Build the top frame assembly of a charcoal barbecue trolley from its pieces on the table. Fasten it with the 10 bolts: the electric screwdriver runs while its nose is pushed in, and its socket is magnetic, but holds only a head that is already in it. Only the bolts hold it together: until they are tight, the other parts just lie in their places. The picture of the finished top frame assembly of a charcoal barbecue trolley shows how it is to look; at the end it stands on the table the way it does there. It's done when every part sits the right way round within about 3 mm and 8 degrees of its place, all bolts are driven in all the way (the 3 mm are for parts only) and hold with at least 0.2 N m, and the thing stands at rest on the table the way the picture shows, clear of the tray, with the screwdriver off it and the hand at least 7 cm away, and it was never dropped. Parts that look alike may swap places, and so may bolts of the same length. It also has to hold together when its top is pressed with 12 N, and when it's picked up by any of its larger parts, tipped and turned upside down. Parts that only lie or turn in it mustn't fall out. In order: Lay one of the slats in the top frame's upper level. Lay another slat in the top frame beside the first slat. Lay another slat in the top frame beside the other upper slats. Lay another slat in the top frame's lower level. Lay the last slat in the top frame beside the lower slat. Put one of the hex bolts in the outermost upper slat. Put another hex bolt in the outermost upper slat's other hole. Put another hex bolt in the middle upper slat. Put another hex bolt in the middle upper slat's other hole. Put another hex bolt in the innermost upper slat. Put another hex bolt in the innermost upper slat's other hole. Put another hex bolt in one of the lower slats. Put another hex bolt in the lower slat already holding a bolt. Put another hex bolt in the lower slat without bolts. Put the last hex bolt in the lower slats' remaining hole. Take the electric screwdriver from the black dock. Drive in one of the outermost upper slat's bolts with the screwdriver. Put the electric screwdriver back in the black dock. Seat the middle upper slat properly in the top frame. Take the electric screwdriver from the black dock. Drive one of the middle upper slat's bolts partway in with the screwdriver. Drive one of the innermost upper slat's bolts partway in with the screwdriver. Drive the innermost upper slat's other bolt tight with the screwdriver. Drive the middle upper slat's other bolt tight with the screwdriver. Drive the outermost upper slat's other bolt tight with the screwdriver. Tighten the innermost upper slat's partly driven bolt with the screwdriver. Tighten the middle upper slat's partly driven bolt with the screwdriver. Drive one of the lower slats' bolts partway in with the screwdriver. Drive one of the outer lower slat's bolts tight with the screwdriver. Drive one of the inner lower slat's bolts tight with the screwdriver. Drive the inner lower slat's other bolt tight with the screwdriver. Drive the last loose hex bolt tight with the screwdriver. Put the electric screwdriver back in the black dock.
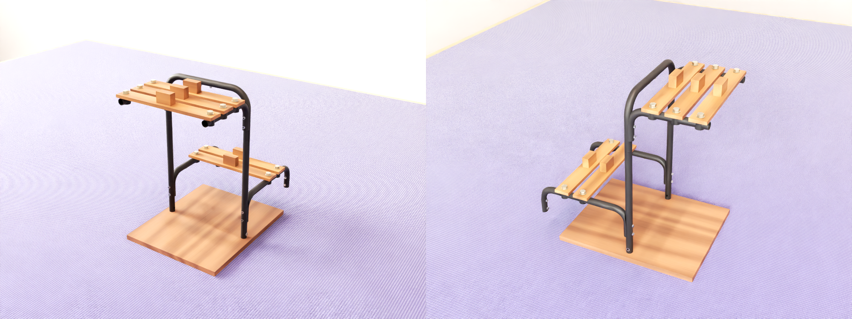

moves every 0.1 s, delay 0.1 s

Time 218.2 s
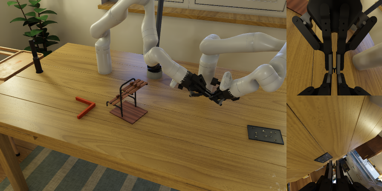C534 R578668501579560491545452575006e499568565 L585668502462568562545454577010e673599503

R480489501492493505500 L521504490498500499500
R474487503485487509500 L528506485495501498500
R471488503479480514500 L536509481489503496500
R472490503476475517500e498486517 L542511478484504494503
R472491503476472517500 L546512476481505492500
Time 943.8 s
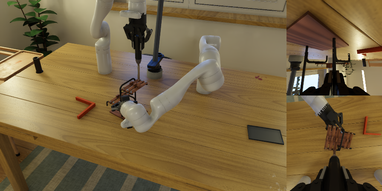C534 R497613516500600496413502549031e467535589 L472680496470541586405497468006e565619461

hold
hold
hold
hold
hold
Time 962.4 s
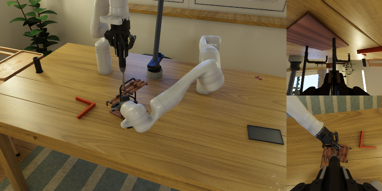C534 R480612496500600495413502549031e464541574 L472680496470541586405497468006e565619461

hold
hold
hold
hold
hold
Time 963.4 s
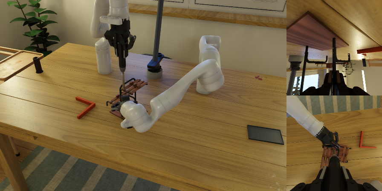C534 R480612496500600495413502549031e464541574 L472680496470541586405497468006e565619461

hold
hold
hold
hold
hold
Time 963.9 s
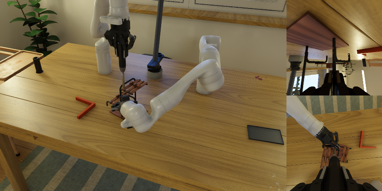C534 R480612496500600495413502549031e464541574 L472680496470541586405497468006e565619461

hold
hold
hold
hold
hold
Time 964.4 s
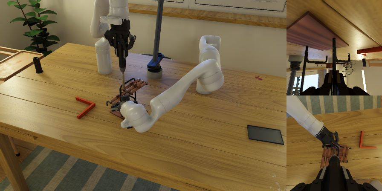C534 R480612496500600495413502549031e464541574 L472680496470541586405497468006e565619461

hold
R502500498501500500500
R503500496501500501500
hold
hold
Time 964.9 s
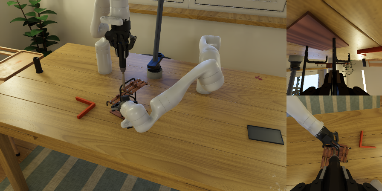C534 R480612496499600496413501549031e465543572 L472680496470541586405497468006e565619461

hold
hold
hold
hold
hold
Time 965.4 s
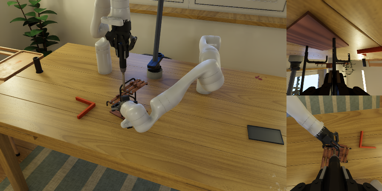C534 R481613495499600496413501549031e465543572 L472680496470541586405497468006e565619461

hold
hold
hold
hold
hold
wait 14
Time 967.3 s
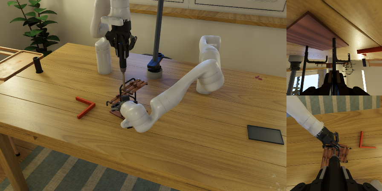C534 R481612495499600496413501549031e465542572 L472680496470541586405497468006e565619461

R500500500
R499502500
R499505500500500499500
R499507500
R500508500
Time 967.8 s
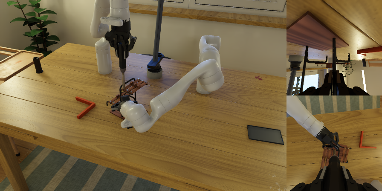C534 R480613496499600496413501549031e465542572 L472680496470541586405497468006e565619461

R500507500
hold
hold
hold
hold
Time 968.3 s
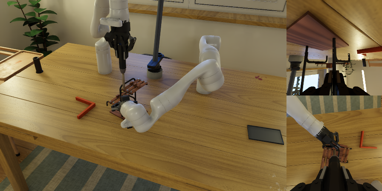C534 R480614496500600496413502549031e464542573 L472680496470541586405497468006e565619461

hold
hold
R501505499
R501502499
R501499500
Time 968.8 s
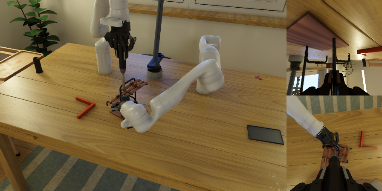C534 R480613495500600496413502549031e464542573 L472680496470541586405497468006e565619461

hold
R500501500
hold
hold
hold
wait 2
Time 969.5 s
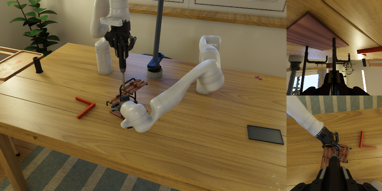C534 R480613496500600496413502549031e464542572 L472680496470541586405497468006e565619461

hold
hold
hold
hold
hold
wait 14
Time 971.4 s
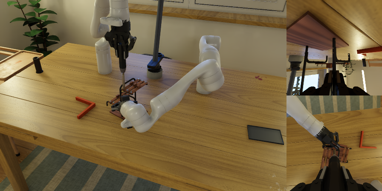C534 R480613496500600496413502549031e464542572 L472680496470541586405497468006e565619461

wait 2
R500502500
R500504500
R500506499
R501507499
hold
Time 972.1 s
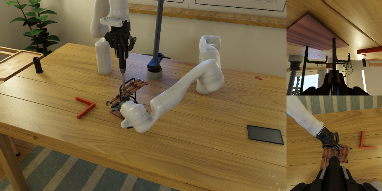C534 R480614495500600496413502549031e464542572 L472680496470541586405497468006e565619461

hold
hold
hold
hold
hold
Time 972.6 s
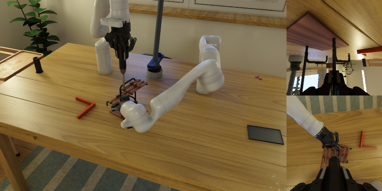C534 R480614495499600496413501549031e465542572 L472680496470541586405497468006e565619461

hold
R500503500
R500500500
R500498500
R500499500
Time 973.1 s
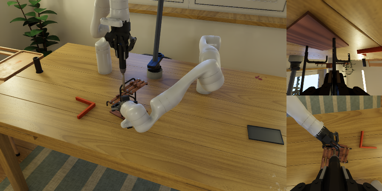C534 R480613496500600496413502549031e465542572 L472680496470541586405497468006e565619461

hold
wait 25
R500501500
R500503500
R500505500
R500507499
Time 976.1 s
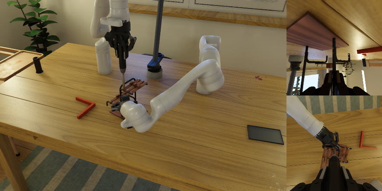C534 R480613496500600496413502549031e464542572 L472680496469541586405497468006e565619461

R501508499
hold
R500506500
hold
hold
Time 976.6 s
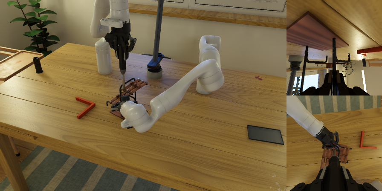C534 R480614496500600496413502549031e464542572 L472680496469541586405497468006e565619461

hold
hold
hold
hold
hold
